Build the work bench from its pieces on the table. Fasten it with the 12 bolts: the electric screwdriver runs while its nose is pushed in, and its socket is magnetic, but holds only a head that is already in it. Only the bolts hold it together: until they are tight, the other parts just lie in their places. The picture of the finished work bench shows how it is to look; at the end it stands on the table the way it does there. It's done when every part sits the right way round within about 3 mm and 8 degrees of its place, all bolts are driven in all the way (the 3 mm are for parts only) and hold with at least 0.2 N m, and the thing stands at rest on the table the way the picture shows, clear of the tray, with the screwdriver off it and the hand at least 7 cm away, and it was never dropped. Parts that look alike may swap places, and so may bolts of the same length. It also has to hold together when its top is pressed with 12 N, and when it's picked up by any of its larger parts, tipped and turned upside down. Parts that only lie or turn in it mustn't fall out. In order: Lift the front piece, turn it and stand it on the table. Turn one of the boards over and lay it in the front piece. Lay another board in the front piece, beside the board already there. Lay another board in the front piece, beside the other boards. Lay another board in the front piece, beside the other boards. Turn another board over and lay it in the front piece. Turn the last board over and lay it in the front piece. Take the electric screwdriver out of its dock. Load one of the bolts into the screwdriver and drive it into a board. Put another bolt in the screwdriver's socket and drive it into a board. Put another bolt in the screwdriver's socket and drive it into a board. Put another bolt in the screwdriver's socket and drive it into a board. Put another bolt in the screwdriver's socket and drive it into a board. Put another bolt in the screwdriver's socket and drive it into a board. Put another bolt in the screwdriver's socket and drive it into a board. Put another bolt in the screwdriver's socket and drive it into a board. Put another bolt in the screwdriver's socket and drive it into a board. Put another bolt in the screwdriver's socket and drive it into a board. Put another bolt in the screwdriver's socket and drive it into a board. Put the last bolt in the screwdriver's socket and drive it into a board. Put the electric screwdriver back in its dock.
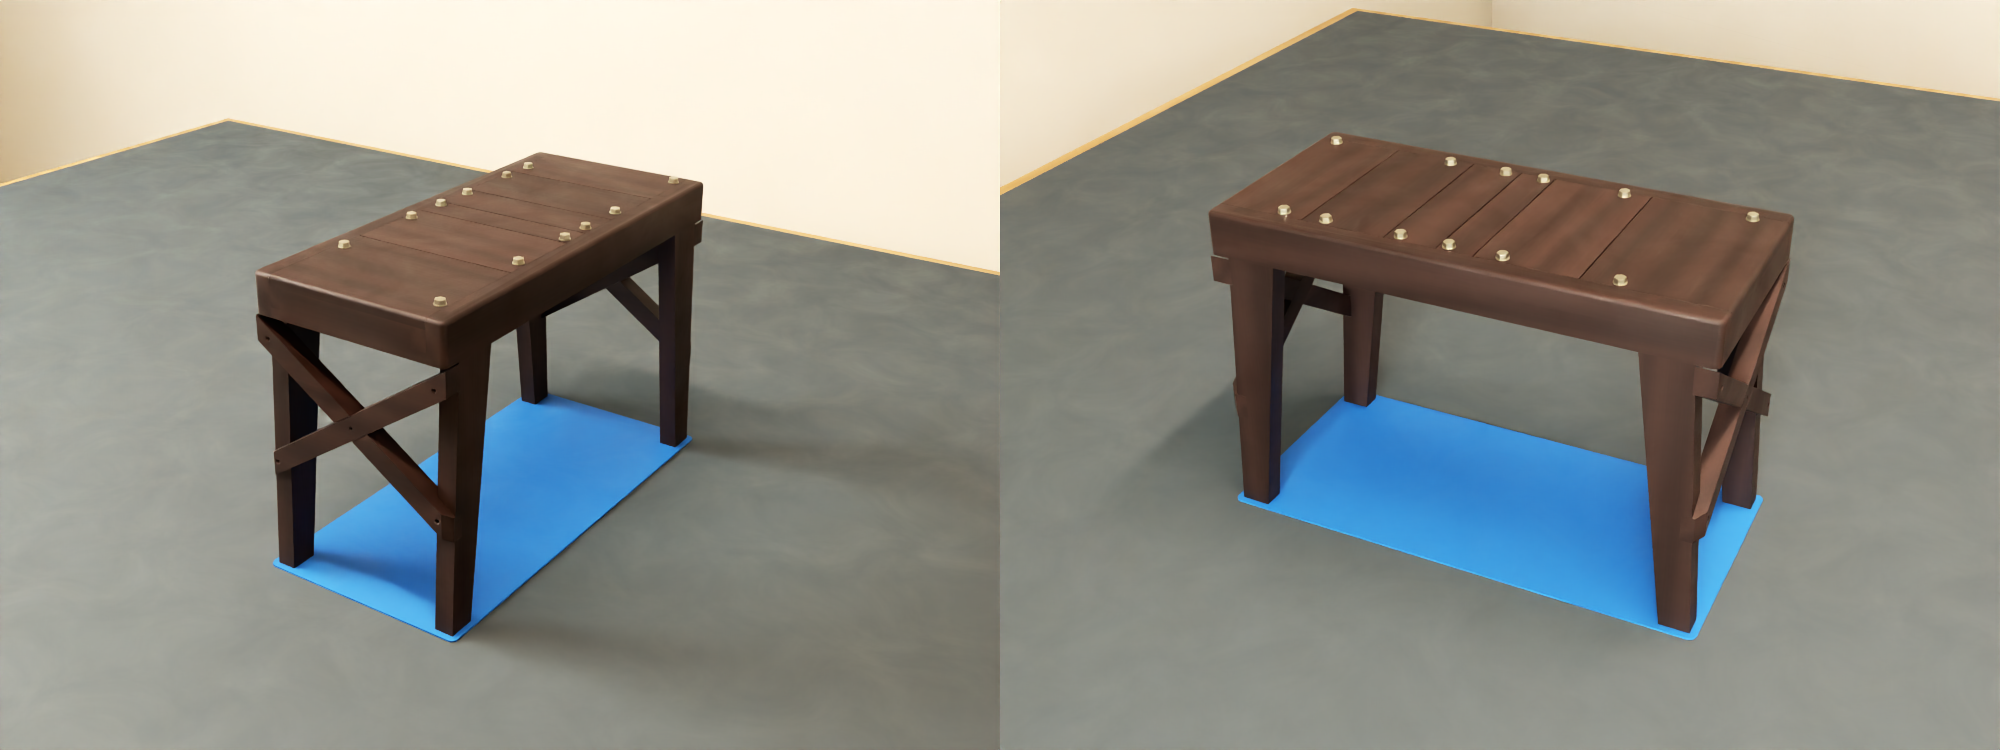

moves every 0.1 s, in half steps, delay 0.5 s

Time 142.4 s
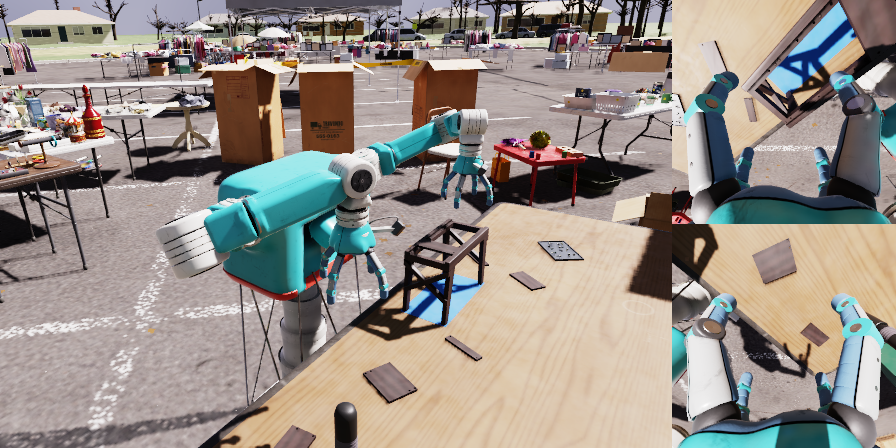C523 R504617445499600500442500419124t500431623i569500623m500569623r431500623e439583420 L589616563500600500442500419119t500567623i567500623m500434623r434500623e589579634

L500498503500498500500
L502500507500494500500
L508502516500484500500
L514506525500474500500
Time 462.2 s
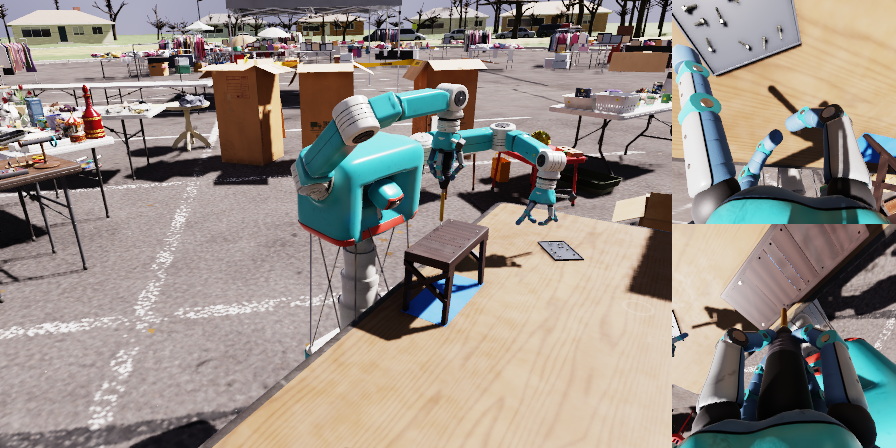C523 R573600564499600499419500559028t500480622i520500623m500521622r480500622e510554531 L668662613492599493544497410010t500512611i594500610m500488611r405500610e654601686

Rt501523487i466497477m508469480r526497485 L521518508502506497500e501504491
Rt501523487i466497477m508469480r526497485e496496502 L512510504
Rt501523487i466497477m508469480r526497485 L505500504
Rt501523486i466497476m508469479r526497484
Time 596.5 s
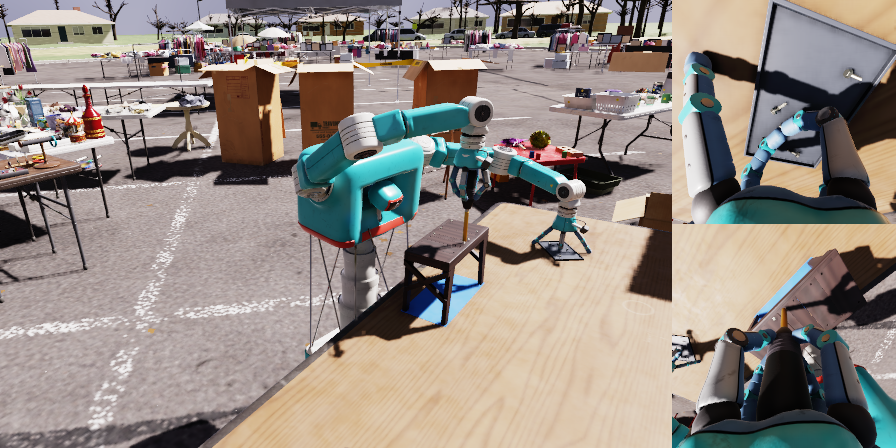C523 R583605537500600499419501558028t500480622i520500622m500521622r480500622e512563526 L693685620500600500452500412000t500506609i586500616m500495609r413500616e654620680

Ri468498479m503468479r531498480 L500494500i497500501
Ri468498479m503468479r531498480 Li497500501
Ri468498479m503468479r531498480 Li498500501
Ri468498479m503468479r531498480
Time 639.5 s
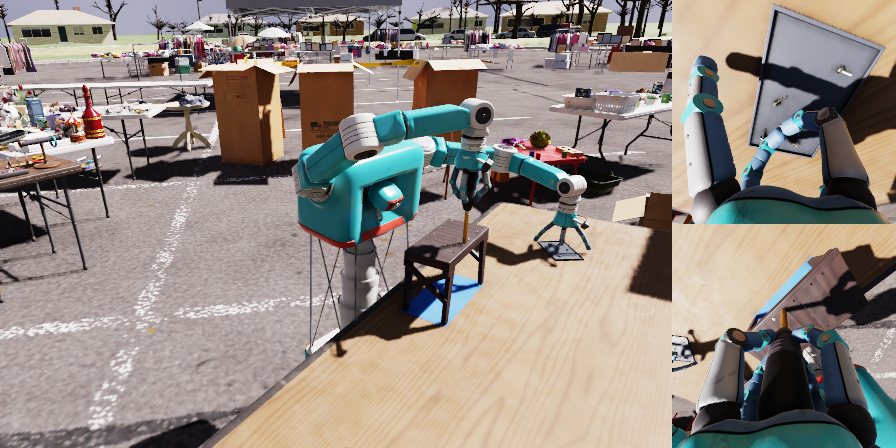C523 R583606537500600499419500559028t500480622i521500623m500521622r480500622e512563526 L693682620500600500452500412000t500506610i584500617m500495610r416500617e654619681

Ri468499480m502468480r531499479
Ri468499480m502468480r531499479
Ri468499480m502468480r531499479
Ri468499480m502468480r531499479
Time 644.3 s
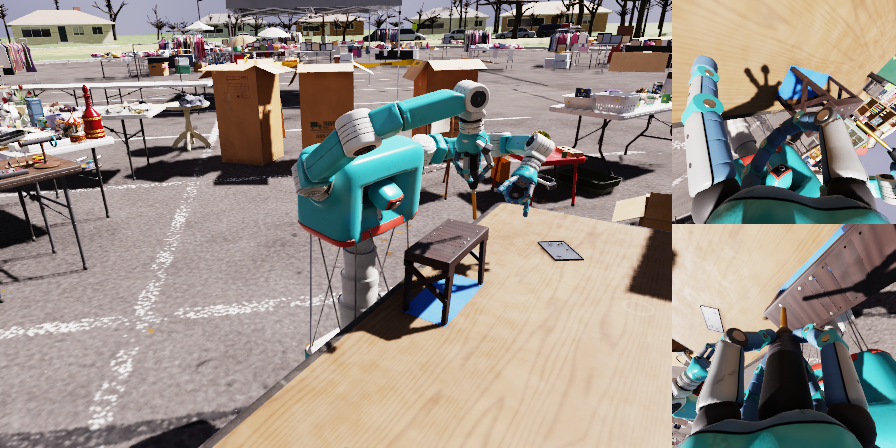C523 R590593551522596520420506559028t500480622i521500623m500521622r480500622e510561526 L634633599448570451560489421000t500506610i584500617m500495610r416500617e652609696

R534516549511500488500i467499478m503468479r531499480
R532520538506500495500i467499478m503468479r531499480
R523524529502500497500i467499478m503468479r531499480
R519518521i467499478m503468479r531499480
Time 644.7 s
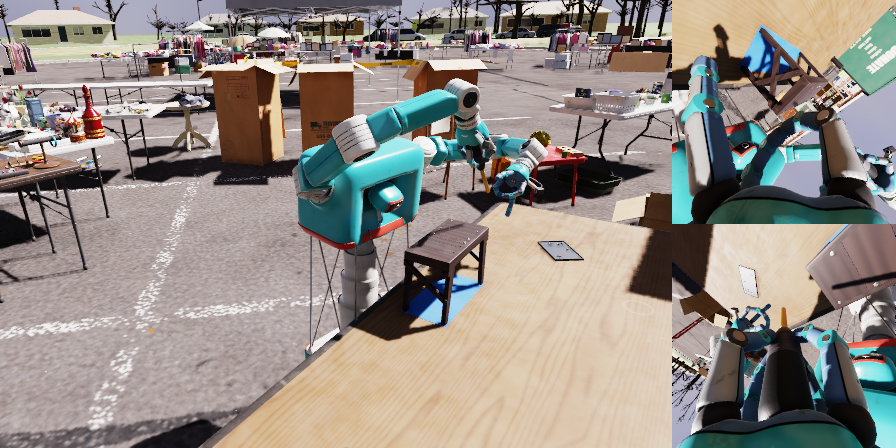C523 R598586568543581540422511561028t500480622i521500623m500521622r480500622e509564524 L627627596438550439570499428000t500506610i584500617m500495610r416500617e652612700

R512514514i467499478m503468479r531499480
R507506507i467499478m503468479r531499480
R502500504m503468479r531499480
Rm503468479r531499480
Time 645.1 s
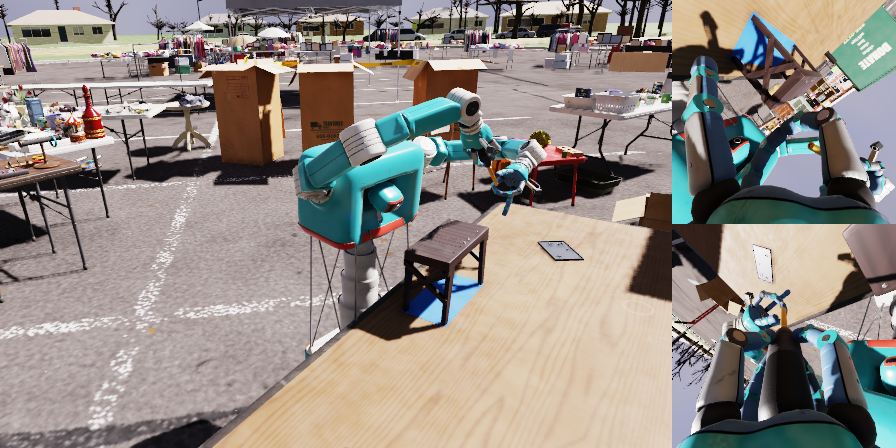C523 R605591577547576545422512562028t500480622i521500623m500521622r480500622e515567526 L626626596436547439570501428000t500506610i584500617m500495610r416500617e652613700

R499496502m503468479r531499480
Rm503468479r531499480
Rm503468479
Rm503468479
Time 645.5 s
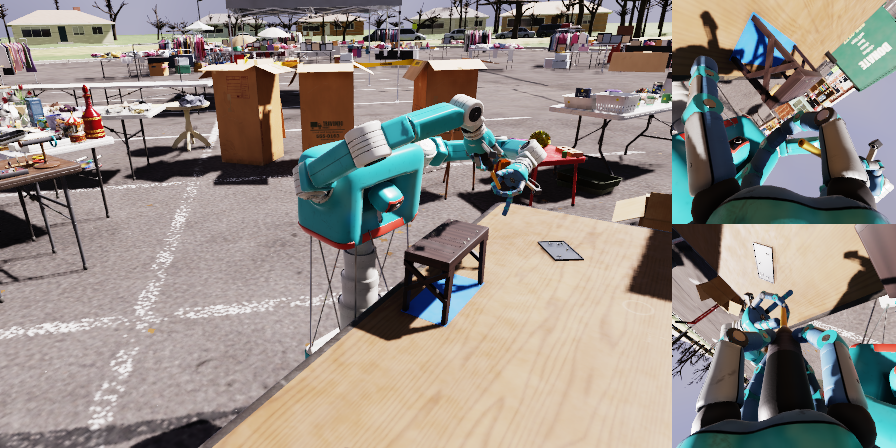C523 R607594579547576545422512562028t500480622i521500623m500521622r480500622e517568527 L626627596437547439570501428000t500506610i584500617m500495610r416500617e652613700

Ri466499477m503468479
Rm503468479
Rm503468479
Rt501524486m503468479
Rt501524486m503468479r530499481
Rt501524486m503468479
Rm503468479
Rm503468479
Rm503468479
Rm503468479
R499496502m503468479
R502504504m503468479
R505512506500498500500m503468479
R507514507498498499500m503468479
R506512505m503468479
R504506505m503468479
R502502507m503468479
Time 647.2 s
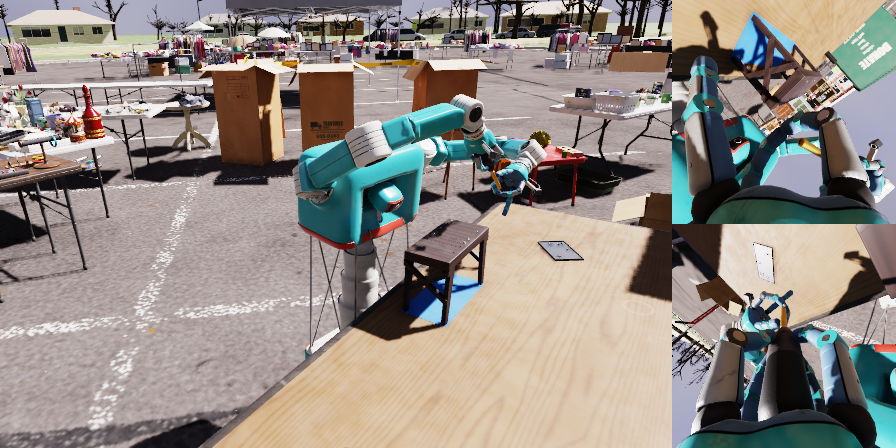C523 R607595579547576545422512562028t500480622i521500623m500521622r480500622e517568527 L626627596437547439570501428000t500506610i584500617m500495610r416500617e652613700

R501498506m503468479
R499498504m503468479
Rm503468479 Lt500498498m500503498
R500496503m503468479
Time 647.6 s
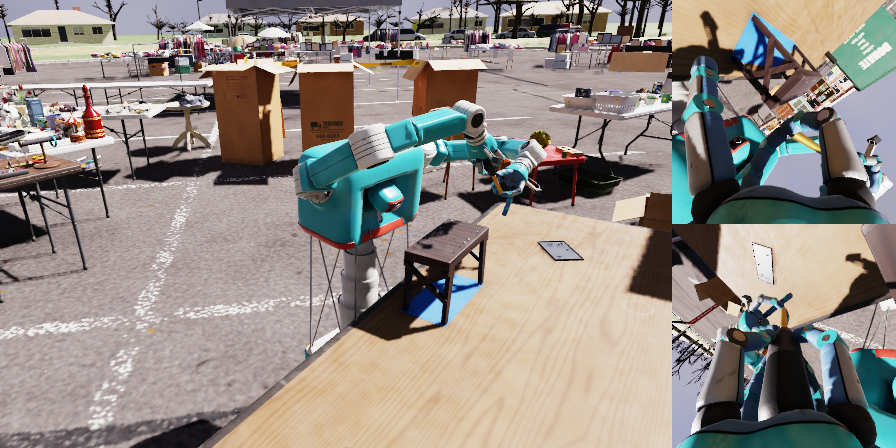C523 R609599580547576545422513561028t500480622i521500623m500521622r480500622e519570527 L626627596437547439570501428000t500506610i584500617m500495610r416500617e652613700

R500496503m503468479
Rm503468479
R500494503m503468479
Rm503468479
R499494504m504468479
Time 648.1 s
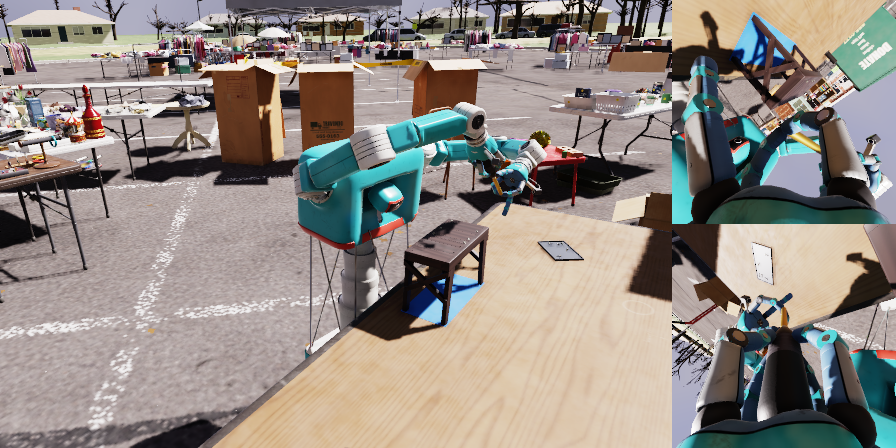C523 R610599581547576545422513561028t500480622i521500623m500521622r480500622e519570527 L626627596437547439570501428000t500506610i584500617m500494610r416500617e652613700

Rm504468479
R498494503m504468479
Rt501523486m504468479
R500496503t501523486i466500476m504468479
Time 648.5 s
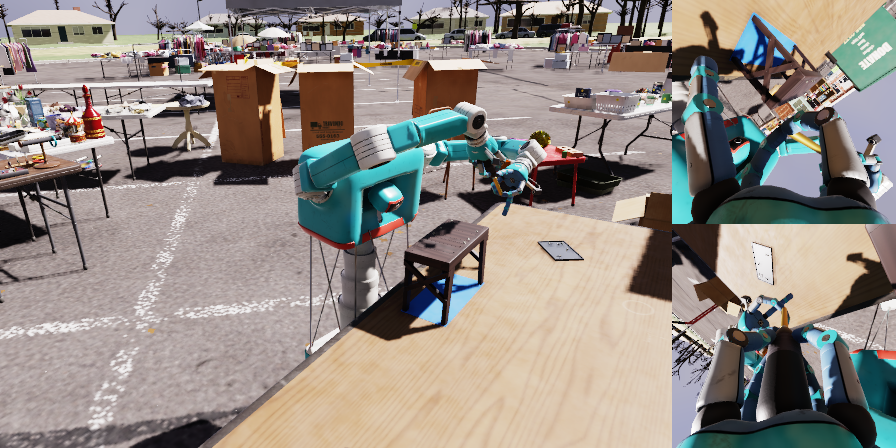C523 R610599581547576545422513561028t500480622i521500623m500521622r480500622e520570527 L626627596437547439570501428000t500506610i584500617m500494610r416500617e652613700

Rt501523486m504468479
R499498502t501523486i466500477m504468479
Rt501523486m504468479 L497494500
R497498500t501523486m504468479
Rm504468479
Rm504468479
Rm504468479
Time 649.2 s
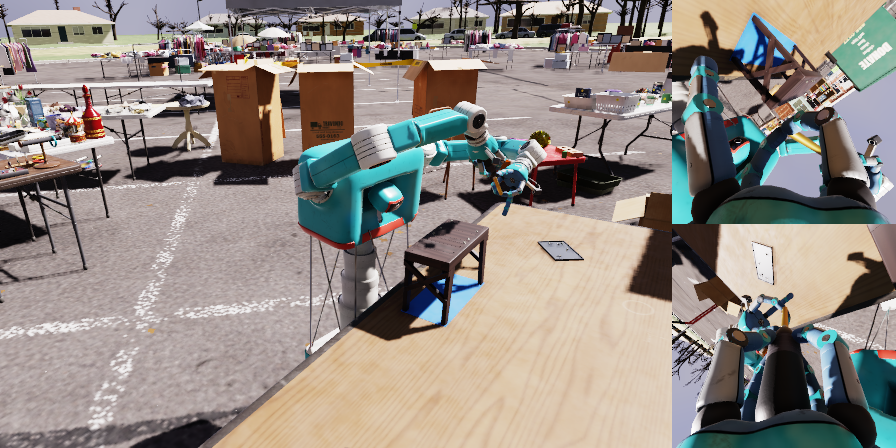C523 R610599581547576545422513561028t500480622i521500623m500521622r480500622e520570528 L626627596437547439570501428000t500506610i584500617m500494610r416500617e652613700

Rm504468479
R499496502506508505500m504468479
R500496500513520512500m504468479
R500496500518528516500t501523487m504467479
R500496503520530517500t501523487m504468479
R500496503513522512500t501523487m504468479
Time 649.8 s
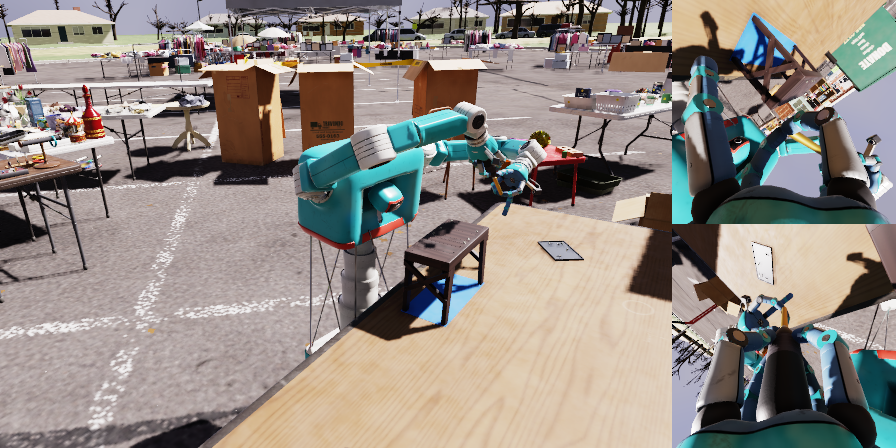C523 R610599581547576545422513561028t500480622i521500623m500521622r480500622e520570527 L626627596437547439570501428000t500506610i584500617m500494610r416500617e652613700

Rt501523487m504468479
R499496504494490495500m504468479
R498496503483474485500m504468479
R498498503476464478500m504468479
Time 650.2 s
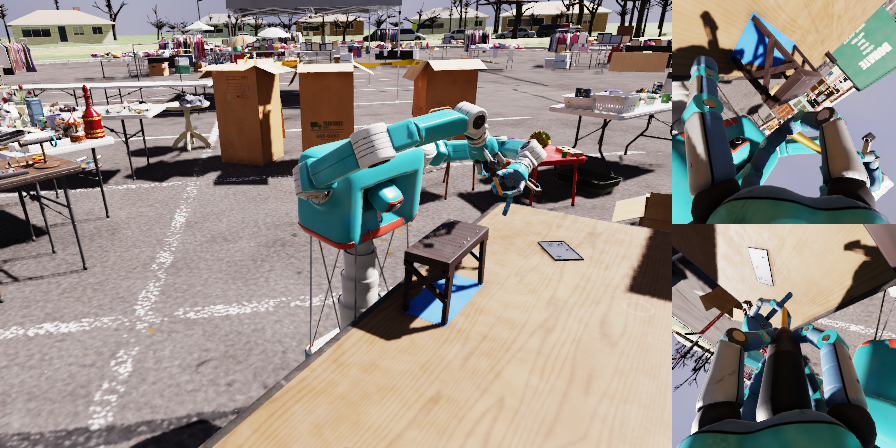C523 R610599581547576545432499573028t500480622i521500623m500521622r480500622e519568528 L626627596437547439570501428000t500506610i584500617m500495610r416500617e652613700

R496498505475460477500m504468479
R496496505473460476500m504468479
R496496505473460476500t501523487m504467479
R498498503480470483500t501523487m504467479
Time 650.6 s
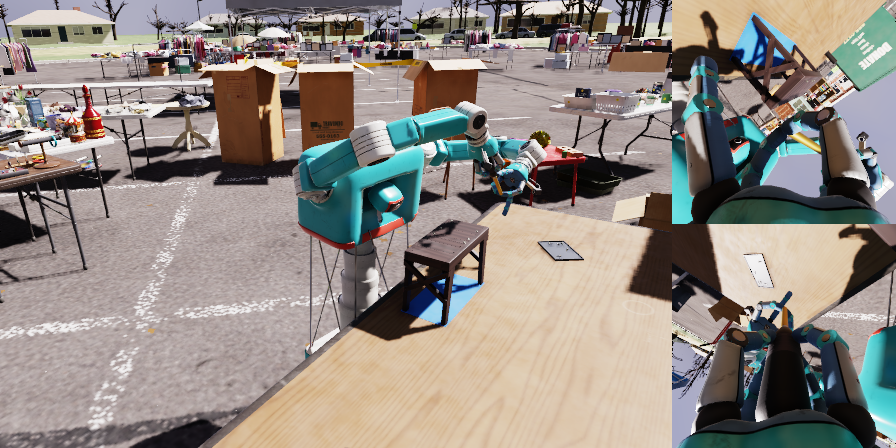C523 R610599581547576545433498574028t500480622i521500623m500521622r480500622e520569528 L626627596437547439570501428000t500506610i584500617m500495610r416500617e652613700

R498498503490484490500t501523487m504467479
R498498503500500500500t501523487m504467479
R499498502508512506500t501523487m504467479
R500496500512520511500t501523487m504467479
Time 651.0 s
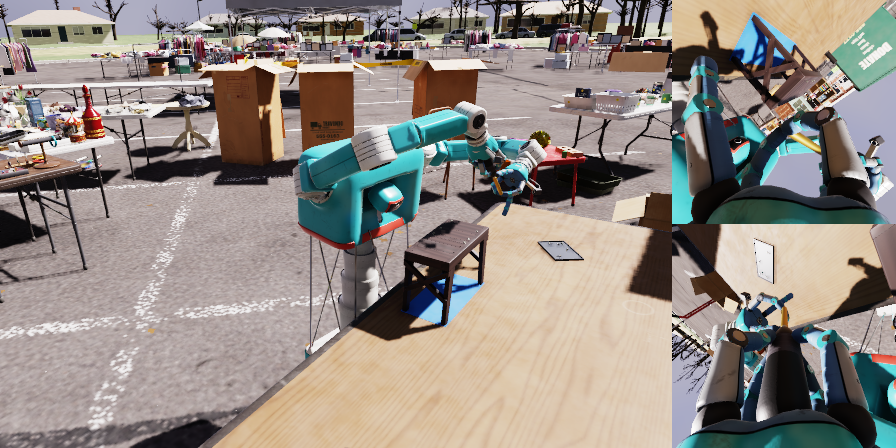C523 R610599581547576544416523550028t500480622i521500623m500521622r480500622e520571527 L626627596436547439570501428000t500506610i584500617m500494610r416500617e652613700

R499496502513522512500t501523487m504467479 Lt500498499
R500496503511514508500t501523487m504467479r530500482
R499496502505506504500t501523487m504467479
R499498502m504467478
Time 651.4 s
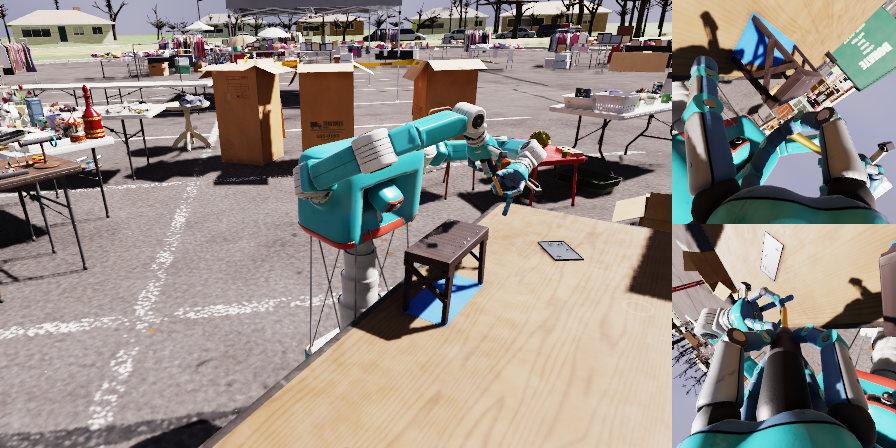C523 R610599581547576544414529541028t500480622i521500623m500521622r480500622e520572527 L626627596437547439570501428000t500506610i584500617m500494610r416500617e652613700

Rt501523487m504467479r530500481
Rt501523487m504467479
Rt501523487m504467479 Lt500499499r499500499
Rt501523487m504467479 Li501500499m500502498r498500499
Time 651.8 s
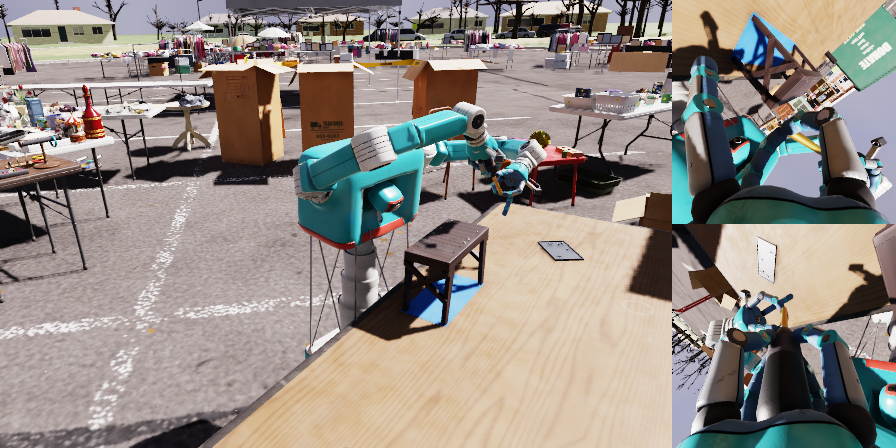C523 R610599581547576545418520553028t500480622i521500623m500521622r480500622e520571527 L626627596437547439570501428000t500506610i584500617m500494610r416500617e652613700

Rt501523487m504467479 Lt500499500i502500498
Rt501523487m504467479 Li503500498m500502499r497500498
Rt501523487m504467479 Li503500498
Rt501523487m504467479 Li503500498r497500498
Rt501523487m504467479
Rt501523487m504467479 Li502500499
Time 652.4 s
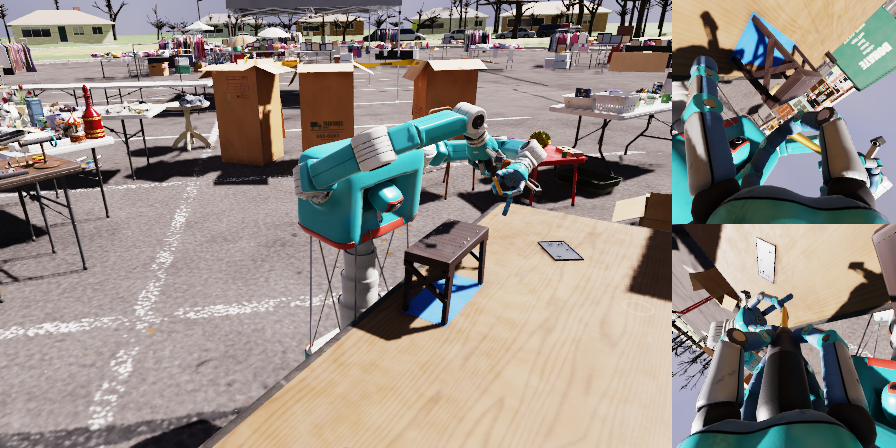C523 R610599581547576545418520554028t500480622i520500623m500521622r480500622e520571527 L626627596436547439570501428000t500506610i585500617m500494610r414500616e652613700

Rt501523487m504467479 L498496503r499500499
Rt501523487m504467479 L499498504i501500499m500501499
Rt501523487m504467479 L504504505
Rt501523487m504467479 L508512506
Rt501523487m504467479 L513518509m500502499
Rt501523487m504467479 L515520511r499500500
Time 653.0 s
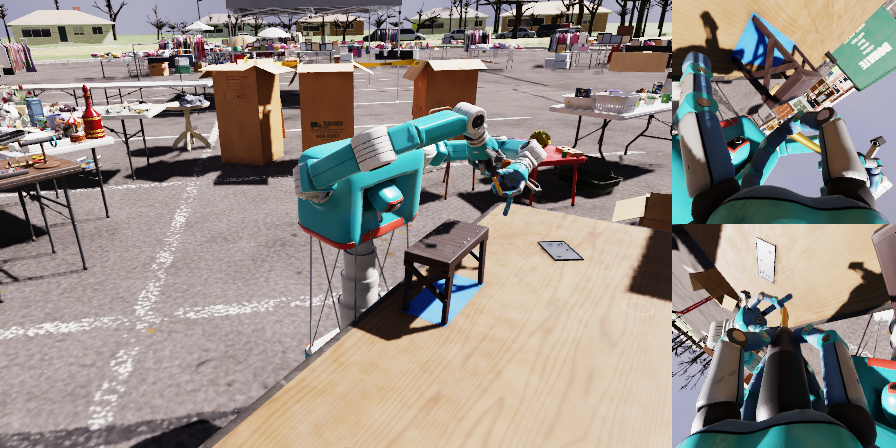C523 R610599581547576545418520554028t500480622i520500623m500521622r480500622e520571527 L626627596436547439570501428000t500506610i589500614m500494610r411500614e652613700

Rt501523487m504467479 L511514508i501500500
Rm504467478 L504508505m500501500
R497496500m504467478 L499496502r499500499
Rt501523487m504467479 L497494500i500500499r498500498
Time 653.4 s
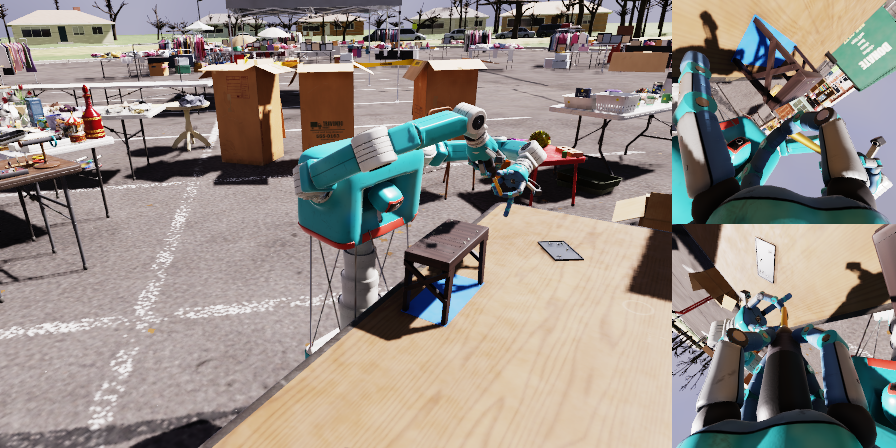C523 R610600581547576545418520554028t500480622i521500623m500521623r480500622e520571527 L627629597436547439570500428000t500506611i589500614m500494610r410500614e651614701

Rt501523487m504467479 Li502500499
Rt501523487m504467479 Li501500499
Rt501523487m504467478 Li500500501
Rt501523487m504467478
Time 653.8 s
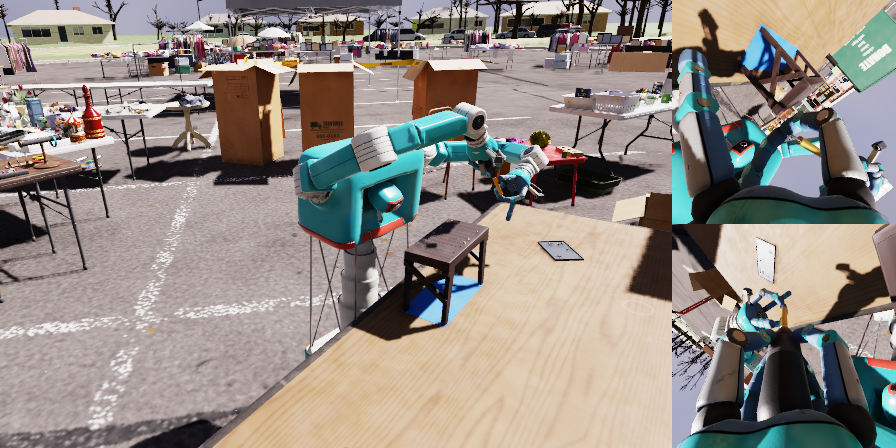C523 R610600581547576545418520554028t500480622i521500623m500521622r480500622e520571527 L629632598437547439570501428000t500506610i591500613m500495610r409500613e651615702

Rt501523487m504467478 Li499500501
Rt501523487m504467478 Li501500499
Rt501523487m504467478
Rt501523487m504467478
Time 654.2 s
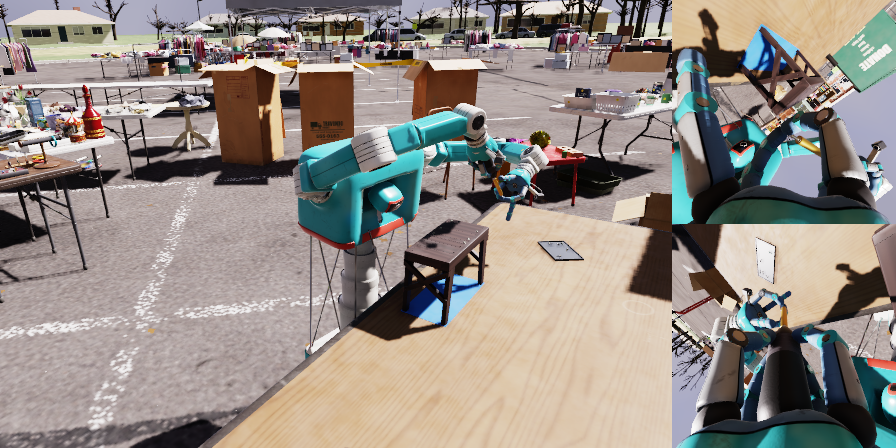C523 R610600581547576545418520554028t500480622i521500623m500521623r480500622e520571527 L629632598437547439570501428000t500506610i592500612m500495610r410500614e651615702

Rt501523487m504467478
Rt501523487m504467478
Rt501523487i466500476m504467478
Rt501523487m504467478
Rt501523487m504467478
Rt501523487i466500477m504467478
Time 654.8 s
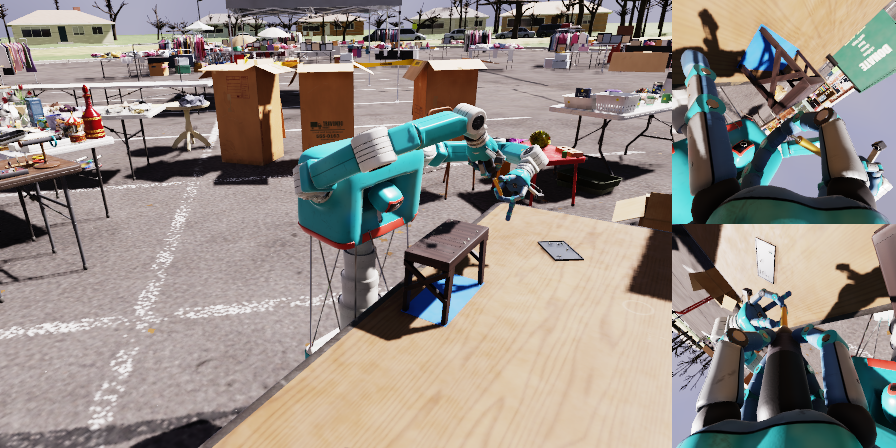C523 R610600581547576545418520554028t500480622i521500623m500521622r480500622e520571527 L629632598437547439570501428000t500506610i590500614m500495610r410500614e651615702

Rt501523487m504467478
Rt501523487m504467478
Rt501523487m504467478
Rt501523487m504467478
Rt501523487m504467478
Rt501523487m504467478
Rt501523487m504467478
Rt501523487m504467478
Rt501523487m504467478
Rt501523487i466500476m504467478
Rt501523487m504467478
Rt501523487m504467478
Rt501523487m504467478
Rt501523487i466500477m504467478
Rt501523487m504467478
Rt501523487m504467478
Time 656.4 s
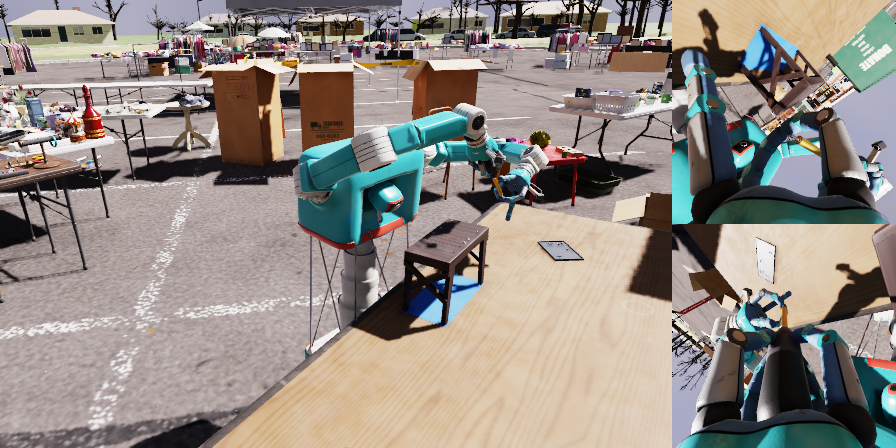C523 R610600581547576545418520554028t500480622i520500623m500521622r480500622e520571527 L629632598437547439570501428000t500506610i590500614m500495610r410500614e651615702

Rt501523487i466500476m504467478
Rt501523487m504467478
Rt501523487m504467478
Rt501523487m504467478
Rt501523487m504467478
Rt501523487m504467478
Rt501523487m504467478
Rt501523487m504467478
Rt501523487m504467478
Rm504467478
Rm504467478
Rm504467478
Rm504467478
Rm504467478
R497492500m504467478
R494488498m504467478
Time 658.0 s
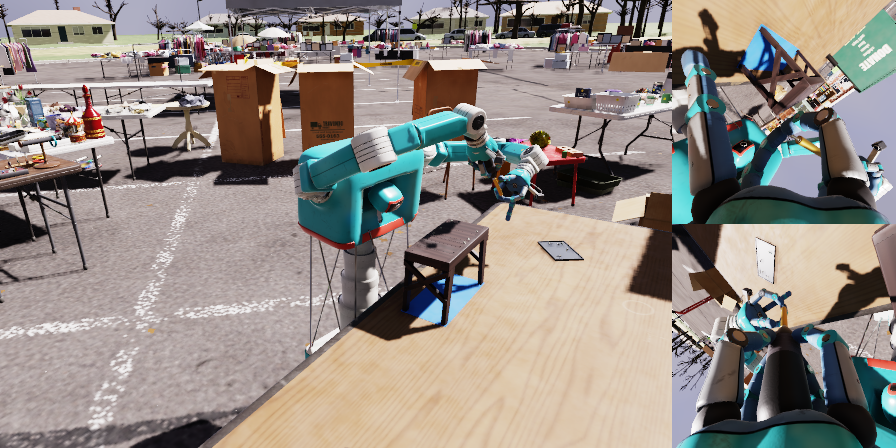C523 R610600581547576545418520554028t500480622i520500623m500521622r480500622e520571527 L629632598437547439570501428000t500506610i590500614m500495610r410500614e651615702

R488482493m504467478
R481476489m504467478
R473472483499500502500m504467478 L500494503
R466470478496500505500m504467478 L504492508
R460472473491500513500m504467478 L511490513503498500500
R454476469483502520500m504467478 L517490515510496500500
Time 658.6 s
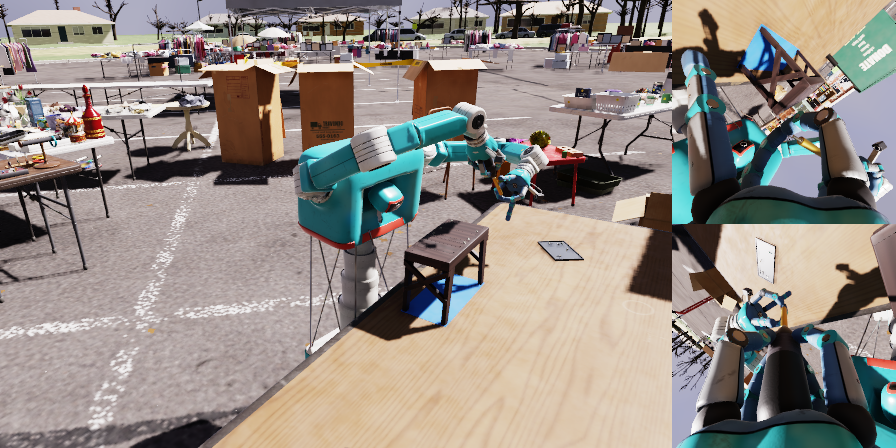C523 R609599580547576545418520554028t500480622i520500623m500521622r480500622e519571526 L629632598437547439570501428000t500506610i590500614m500495610r410500614e651615702

R446482468476504530500i466501477m504467478 L525494516520490500500
R439490465471504536500m504467478 L533500516528484498500
R433494463470504538500m504467478 L535508516538478498500
R428500460469506536500t501523487i466501476m504467477 L536518511547472500500i503500497r498500498
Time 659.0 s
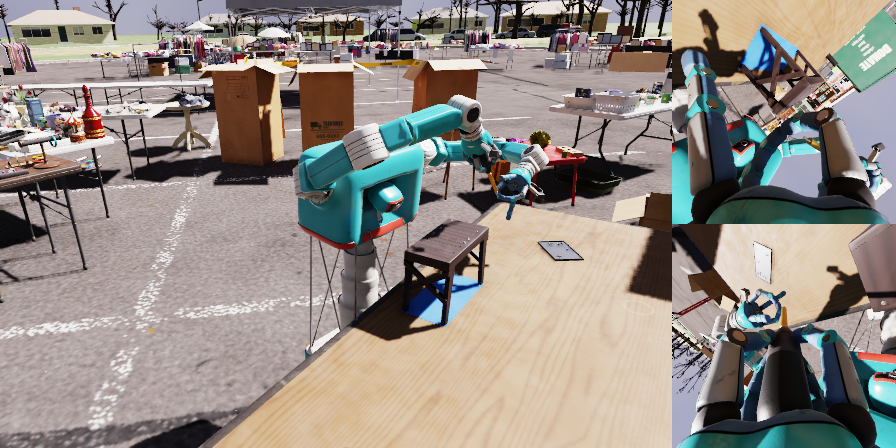C523 R602594575544580542417518553028t500480622i520500623m500521622r480500622e514568525 L631631599437548439570501429000t500506610i590500614m500495610r410500614e651614703

R427502457472506532500t501523487m504467477 L537524510553466499500
R428504460477506528500t501523487m504467477 L539526508553464499500t500501500i506500495m500499500r495500496
R429504461484506523500t501523487m504467477 L540526507550460496500t500503501i506500495m500496501r494500495
R432504461488506516500t501523487m504467477 L540526507547456497500t500502501m500497501r494500495
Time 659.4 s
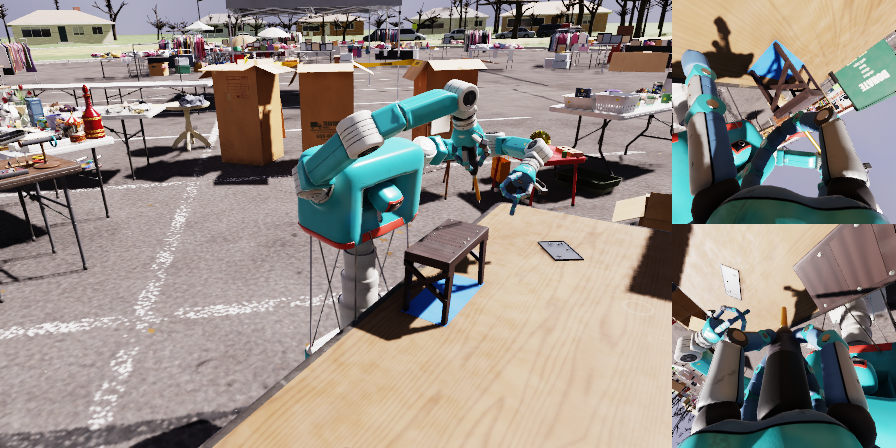C523 R589593567524594524415508553028t500480622i520500623m500521622r480500622e511560529 L637632602443560443578515439000t500506610i590500614m500495610r410500614e651609703

R440508466493504510500m504467478 L539526508544454497500t500503500i503500497m500496500r494500495
R452512475494504505500m504467478e457500484 L540526509542452496500m500498500r497500497
R466516483m504467478 L543528509539448494500t500503500i501500499m500497500r497500497
R480514490m504467478 L543530509536446494500r498500498
